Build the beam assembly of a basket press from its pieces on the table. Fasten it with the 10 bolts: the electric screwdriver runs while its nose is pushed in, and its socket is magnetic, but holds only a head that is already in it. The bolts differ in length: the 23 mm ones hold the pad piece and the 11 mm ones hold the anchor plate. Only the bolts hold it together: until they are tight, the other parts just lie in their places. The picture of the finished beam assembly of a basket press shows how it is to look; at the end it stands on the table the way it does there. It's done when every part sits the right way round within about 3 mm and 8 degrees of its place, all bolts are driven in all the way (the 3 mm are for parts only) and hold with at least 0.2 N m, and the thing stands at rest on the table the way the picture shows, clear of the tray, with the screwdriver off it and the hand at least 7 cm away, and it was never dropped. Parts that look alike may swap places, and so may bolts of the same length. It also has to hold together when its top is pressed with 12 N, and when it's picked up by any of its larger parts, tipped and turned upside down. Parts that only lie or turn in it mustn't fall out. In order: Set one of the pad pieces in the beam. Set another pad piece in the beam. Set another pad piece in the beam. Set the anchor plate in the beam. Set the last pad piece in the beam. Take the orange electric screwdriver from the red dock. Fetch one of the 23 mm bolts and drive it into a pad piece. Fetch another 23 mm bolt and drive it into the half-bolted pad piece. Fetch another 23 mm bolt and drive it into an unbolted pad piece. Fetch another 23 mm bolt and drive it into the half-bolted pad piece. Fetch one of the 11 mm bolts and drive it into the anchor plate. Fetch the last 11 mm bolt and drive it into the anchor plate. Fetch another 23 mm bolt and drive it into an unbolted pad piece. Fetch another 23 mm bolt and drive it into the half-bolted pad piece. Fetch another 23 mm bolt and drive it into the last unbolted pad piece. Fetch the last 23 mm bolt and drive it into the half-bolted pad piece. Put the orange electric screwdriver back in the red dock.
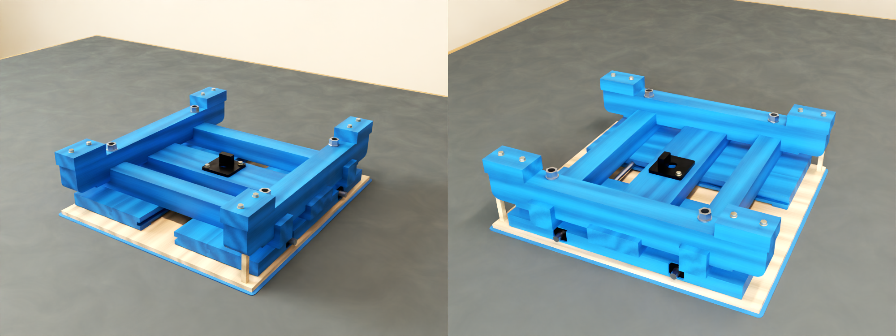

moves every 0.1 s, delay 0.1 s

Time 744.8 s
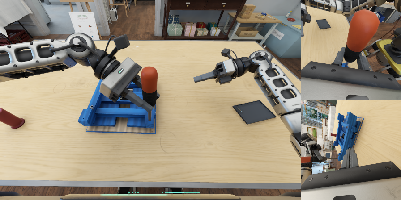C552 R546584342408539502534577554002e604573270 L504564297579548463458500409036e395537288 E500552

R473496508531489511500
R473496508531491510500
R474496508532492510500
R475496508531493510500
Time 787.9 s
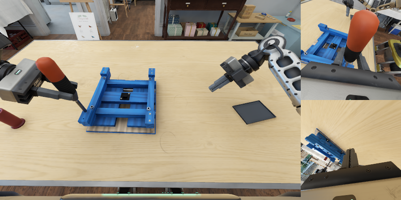C552 R563590335434574488568552448002e607566272 L445564308588547507508500400036e371529237 E500552

R463489512480515516500
R463489513479513516500 L500504500
R464490513478511515500 L500504500
R465492512477510515500
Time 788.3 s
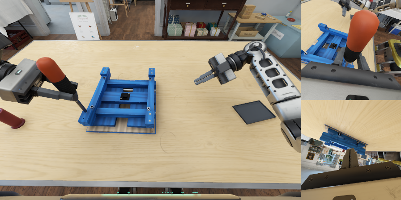C552 R546585340415551485541545420002e599570278 L445564308588548507508500400036e371529237 E500552

R466493512477508515500 L500504500
R467494512477507515500e473510510 L500505500
R470495511479505513500
R476497508483504510500
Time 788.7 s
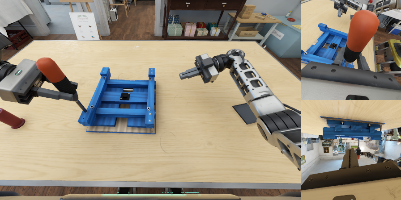C552 R531582346404524483521520404002e587574283 L445564308588547507508500400036e371529237 E500552

R482497507487503507500
R488498505491501506500
R493499503495500504500
hold
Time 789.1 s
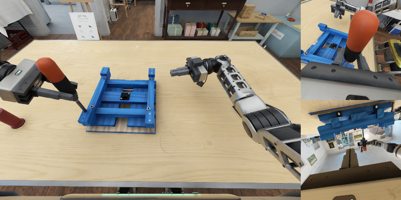C552 R522580349402508484516501401002e580575286 L445564308588547507508500400036e371529237 E500552

hold
R500500500
hold
hold
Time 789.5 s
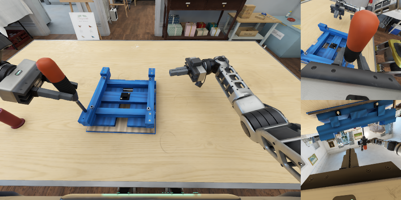C552 R522580349402506484516500401002e580575286 L445564308588547507508500400036e371529237 E500552

hold
L500504500
hold
L501504500
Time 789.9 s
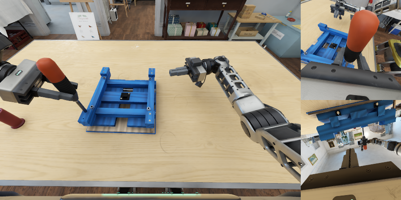C552 R522580349402506484516500401002e580575286 L445564308588547507508500400036e371529237 E500552

hold
hold
L500504500
hold
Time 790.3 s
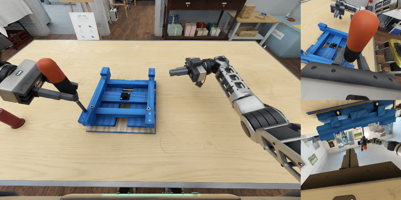C552 R522580349402506484516500401002e580575286 L446564308588548507508500400036e371529237 E500552

L501504500
hold
L500504500
hold
